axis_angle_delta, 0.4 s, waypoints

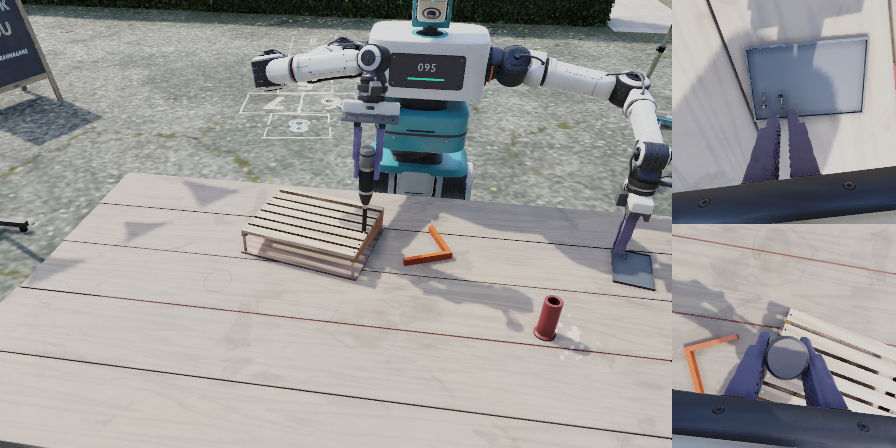R 513 -121 258, 35 0 -94, 1 -100 0, 36. L 400 531 42, 0 0 -100, 99 -15 0, 10. Base. Camera 1634 -20 875, -82 -13 -56, -15 99 0

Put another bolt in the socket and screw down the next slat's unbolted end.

right position: -0.2 0.0 -0.2; gripper: 2.0
left position: 0.0 0.0 0.0; rotation: 0.09 -0.71 -0.69 0.2
base: 0.0 0.0 0.0
